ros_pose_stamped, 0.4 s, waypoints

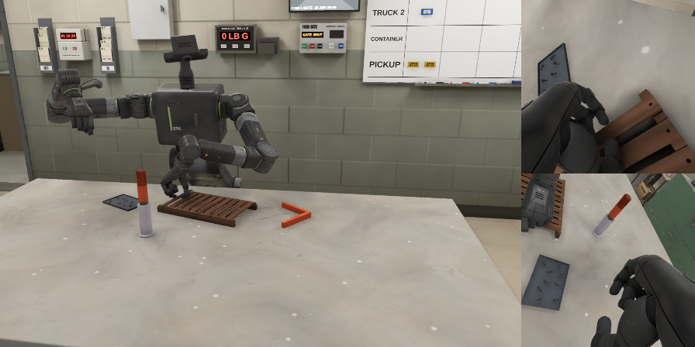R 469 -251 252, 0 0 -100, 71 71 0, 18, tips 17 24 106, 17 70 108, 6 43 74, -10 40 66, -22 39 59. L 460 70 15, 7 14 -99, 30 94 16, 10, tips 18 -29 105, 18 -64 107, 6 -45 64, -10 -42 57, -21 -41 52. Base. Camera 1941 607 618, -94 -15 -31, -15 99 -1
right_pose: {position: {x: 0.4693, y: -0.2513, z: 0.2523}, orientation: {x: -0.382, y: -0.924, z: 0.000, w: 0.002}}
right_gripper: {position: 0.0176}
right_thumb: {thumb_x: 0.0169, thumb_y: 0.0239, thumb_z: 0.1063}
right_index: {index_x: 0.0170, index_y: 0.0697, index_z: 0.1075}
right_middle: {middle_x: 0.0061, middle_y: 0.0434, middle_z: 0.0743}
right_ring: {ring_x: -0.0100, ring_y: 0.0402, ring_z: 0.0660}
right_little: {little_x: -0.0216, little_y: 0.0395, little_z: 0.0594}
left_pose: {position: {x: 0.4601, y: 0.0705, z: 0.0149}, orientation: {x: 0.156, y: 0.984, z: 0.077, w: 0.024}}
left_gripper: {position: 0.0101}
left_thumb: {thumb_x: 0.0185, thumb_y: -0.0290, thumb_z: 0.1053}
left_index: {index_x: 0.0183, index_y: -0.0636, index_z: 0.1072}
left_middle: {middle_x: 0.0062, middle_y: -0.0447, middle_z: 0.0643}
left_ring: {ring_x: -0.0100, ring_y: -0.0423, ring_z: 0.0567}
left_little: {little_x: -0.0213, little_y: -0.0413, little_z: 0.0524}
base: {forward: 0.0000, left: 0.0000, turn_left: 0.000}

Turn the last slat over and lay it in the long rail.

right_pose: {position: {x: 0.4693, y: -0.2502, z: 0.2528}, orientation: {x: -0.384, y: -0.923, z: -0.005, w: 0.005}}
right_gripper: {position: 0.0174}
right_thumb: {thumb_x: 0.0168, thumb_y: 0.0240, thumb_z: 0.1068}
right_index: {index_x: 0.0168, index_y: 0.0694, index_z: 0.1074}
right_middle: {middle_x: 0.0062, middle_y: 0.0436, middle_z: 0.0734}
right_ring: {ring_x: -0.0102, ring_y: 0.0401, ring_z: 0.0653}
right_little: {little_x: -0.0213, little_y: 0.0393, little_z: 0.0588}
left_pose: {position: {x: 0.4607, y: 0.0708, z: 0.0189}, orientation: {x: 0.156, y: 0.984, z: 0.085, w: 0.026}}
left_gripper: {position: 0.0203}
left_thumb: {thumb_x: 0.0160, thumb_y: -0.0206, thumb_z: 0.1071}
left_index: {index_x: 0.0169, index_y: -0.0674, index_z: 0.1075}
left_middle: {middle_x: 0.0062, middle_y: -0.0438, middle_z: 0.0734}
left_ring: {ring_x: -0.0100, ring_y: -0.0402, ring_z: 0.0655}
left_little: {little_x: -0.0214, little_y: -0.0399, little_z: 0.0585}
base: {forward: 0.0001, left: 0.0004, turn_left: 0.000}
